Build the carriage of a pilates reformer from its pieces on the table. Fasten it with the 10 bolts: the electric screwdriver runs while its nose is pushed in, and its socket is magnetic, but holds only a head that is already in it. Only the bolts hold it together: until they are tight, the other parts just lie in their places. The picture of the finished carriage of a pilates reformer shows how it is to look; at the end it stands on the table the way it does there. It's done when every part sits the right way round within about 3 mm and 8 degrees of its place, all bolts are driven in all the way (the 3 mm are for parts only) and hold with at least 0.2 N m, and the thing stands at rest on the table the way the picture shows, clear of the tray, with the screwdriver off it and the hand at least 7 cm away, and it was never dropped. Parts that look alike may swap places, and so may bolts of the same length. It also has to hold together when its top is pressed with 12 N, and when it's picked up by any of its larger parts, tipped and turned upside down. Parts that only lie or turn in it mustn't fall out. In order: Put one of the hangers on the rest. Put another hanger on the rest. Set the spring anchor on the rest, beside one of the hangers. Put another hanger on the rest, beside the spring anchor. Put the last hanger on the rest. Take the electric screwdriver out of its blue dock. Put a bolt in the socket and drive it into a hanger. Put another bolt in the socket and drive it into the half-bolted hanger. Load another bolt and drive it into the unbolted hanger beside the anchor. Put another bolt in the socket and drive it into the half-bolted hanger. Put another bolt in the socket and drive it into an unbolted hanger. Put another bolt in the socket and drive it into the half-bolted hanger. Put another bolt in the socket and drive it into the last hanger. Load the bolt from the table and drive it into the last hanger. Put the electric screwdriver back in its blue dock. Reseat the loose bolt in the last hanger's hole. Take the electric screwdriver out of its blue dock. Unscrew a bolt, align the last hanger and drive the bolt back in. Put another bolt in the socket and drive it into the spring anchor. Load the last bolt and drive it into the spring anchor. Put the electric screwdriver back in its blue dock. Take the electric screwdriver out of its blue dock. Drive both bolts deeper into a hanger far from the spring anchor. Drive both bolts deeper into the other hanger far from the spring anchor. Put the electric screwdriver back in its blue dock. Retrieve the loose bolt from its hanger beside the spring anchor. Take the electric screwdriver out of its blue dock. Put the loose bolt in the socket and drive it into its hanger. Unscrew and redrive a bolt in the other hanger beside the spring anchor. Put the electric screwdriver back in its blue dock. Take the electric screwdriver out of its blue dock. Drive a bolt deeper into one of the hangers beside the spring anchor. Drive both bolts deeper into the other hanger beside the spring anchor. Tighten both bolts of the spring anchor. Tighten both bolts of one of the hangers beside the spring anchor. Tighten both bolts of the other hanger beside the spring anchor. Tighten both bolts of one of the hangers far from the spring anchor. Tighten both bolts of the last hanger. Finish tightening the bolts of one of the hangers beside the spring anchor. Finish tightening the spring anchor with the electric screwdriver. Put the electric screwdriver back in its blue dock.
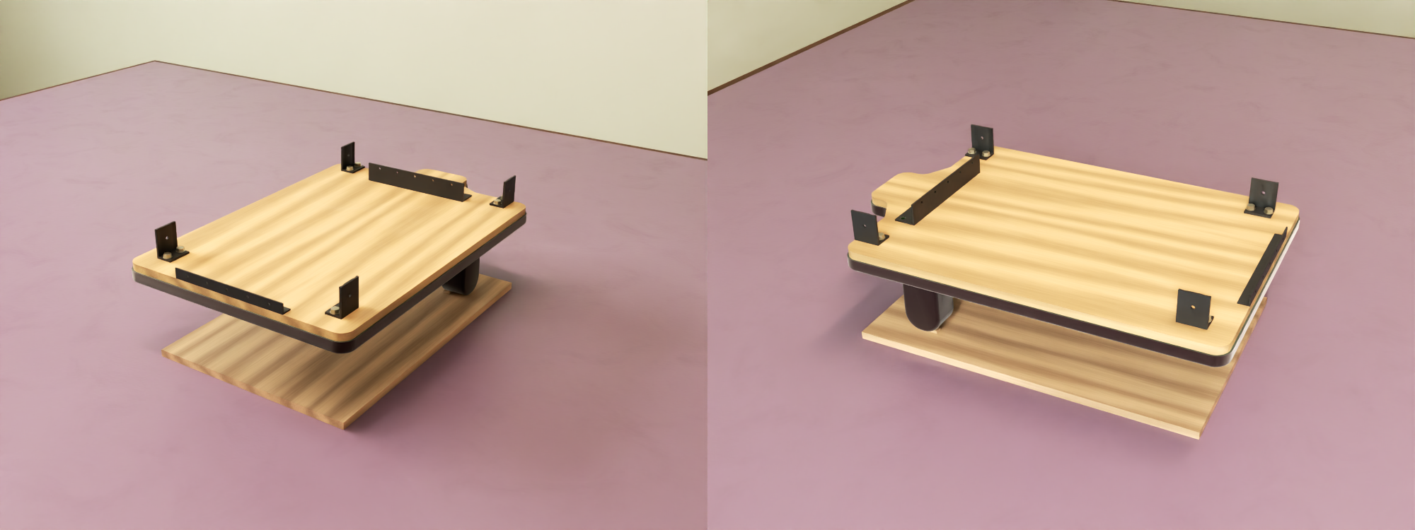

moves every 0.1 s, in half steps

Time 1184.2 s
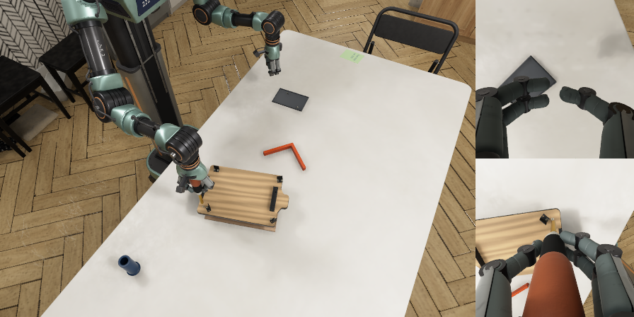C556 R458718369497600501404497529019t500478645i512515646m488513646e398671418 L526739527501600500469500595011t500514630i512486631m488486631e458688568

R499516498
R500518500
R498512501
R500504503
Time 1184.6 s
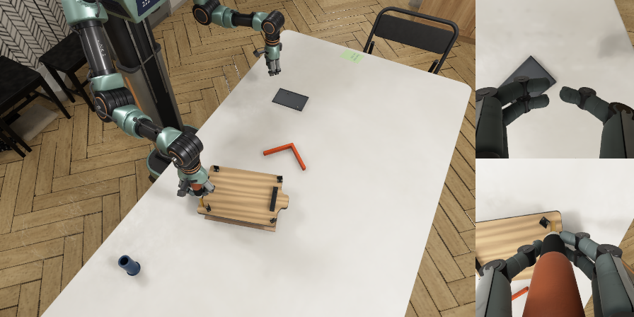C556 R458721369497600501404497529019t500478645i512515646m488513646e398671418 L526739527501600500469500595011t500514630i512486631m488486631e458688568

R500500503499500498500
hold
hold
hold
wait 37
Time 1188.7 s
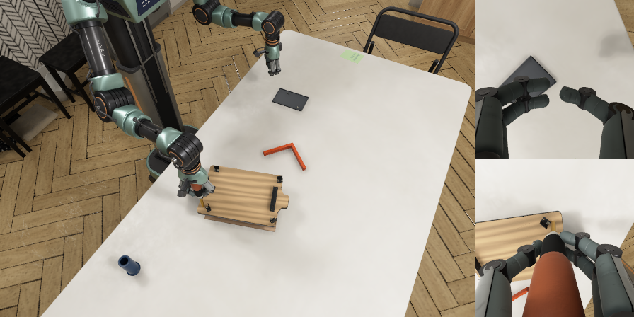C556 R458722369498600500404498529019t500478645i512515646m488513646e398671419 L526739527501600500469500595011t500514630i512486631m488486631e458688568

R498500501503500500500
R500502503
R500502503
R500500503
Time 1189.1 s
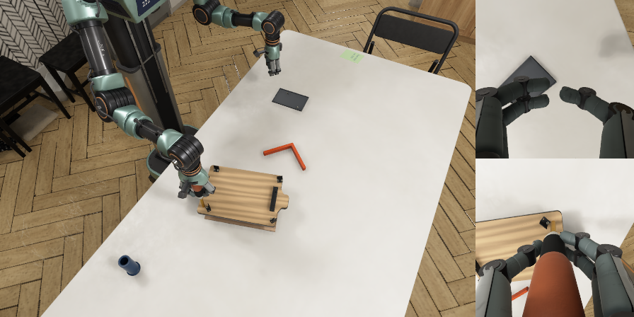C556 R459723369498600502404497529019t500478645i512515646m488513646e399671418 L526739527501600500469500595011t500514630i512486631m488486631e458688568

hold
hold
hold
hold
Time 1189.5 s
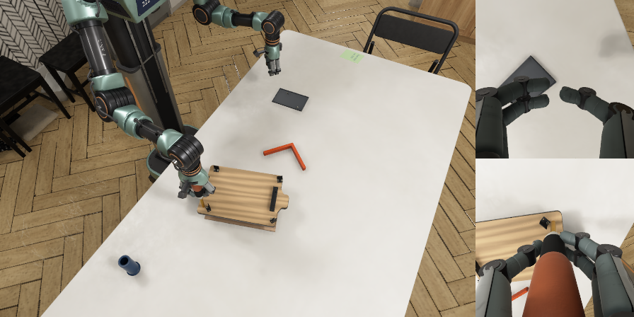C556 R459723369498600502404497529019t500478645i512515646m488513646e399671418 L526739527501600500469500595011t500514630i512486631m488486631e458688568

hold
hold
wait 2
R497498502500482500500
R498500501500450500500
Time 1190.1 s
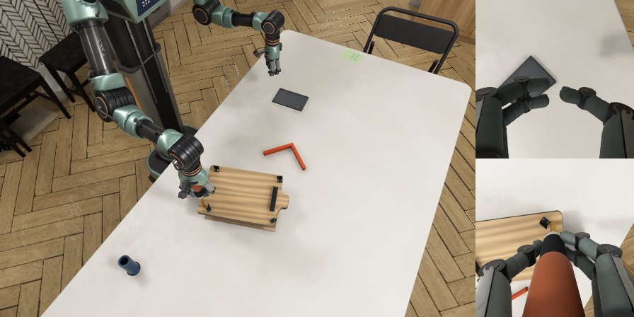C556 R458723369498600502403497525019t500478645i512515646m488513646e399671418 L526739527501600500469500595011t500514630i512486631m488486631e458688568

R498500501500426500500
R500498503499418498500
R500498503499416498500
R498498501500416500500
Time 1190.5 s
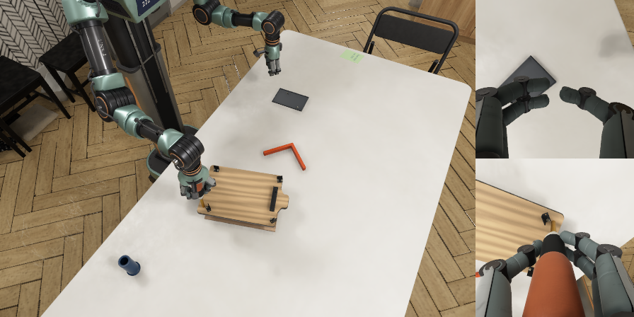C556 R458724369497600500404498472019t500478645i512515646m488513646e399671419 L526739527501600500469500595011t500514630i512486631m488486631e458688568

R500494500500414500500
R501494502499416498500
R500494503499436498500
R500494503499466498500
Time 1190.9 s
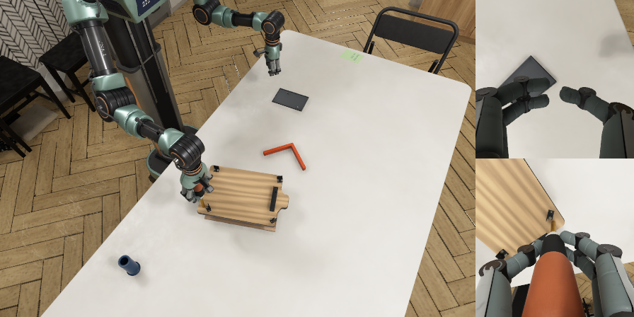C556 R459724369498600499434498425019t500478645i512515646m488513646e399672419 L526739527501600500469500595011t500514630i512486631m488486631e458688568

hold
hold
R500494503500500500500
hold
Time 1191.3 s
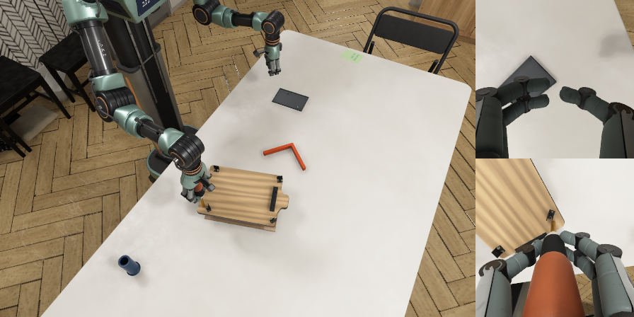C556 R459724369498600499437498422019t500478645i512515646m488513646e399672419 L526739527501600500469500595011t500514630i512486631m488486631e458688568

hold
hold
R498496501499472498500
R500496503499432498500
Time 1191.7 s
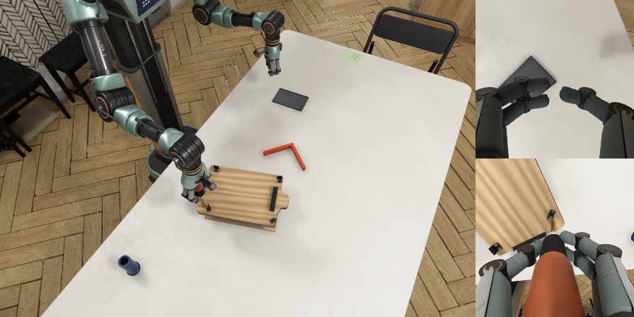C556 R459724369498600499448498415019t500478645i512514646m488513646e399672419 L526739527501600500469500595011t500514630i512486631m488486631e458688568

R500496503499406498500
R501496502500400500500
R501496502500400500500
R500496503500398500500
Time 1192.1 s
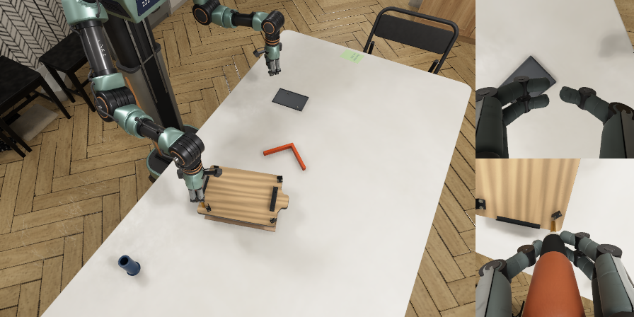C556 R459724369499600498515498401019t500478645i512514646m488513646e398672420 L526739527501600500469500595011t500514630i512486631m488486631e458688568

R498496504499398498500
R500496503499400498500m500471483
R500496503499428498500
R500496503500464500500
